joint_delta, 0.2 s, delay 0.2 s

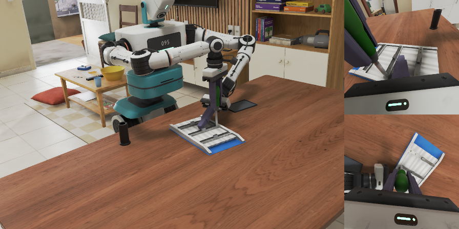R joints 92 12 -83 78 -90 97 -126, 491 -17 127, 0 0 -100, 22 -98 0, 35. L joints 80 35 -112 104 117 -4 134, 450 -75 29, 19 -87 -46, -98 -21 -1, 0. Torso joints 269. Base. Camera 1553 -1097 722, -73 57 -39, 64 77 -7

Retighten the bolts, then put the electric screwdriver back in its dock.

R492504495505493491505465 L500497497496501496502500 B500500500
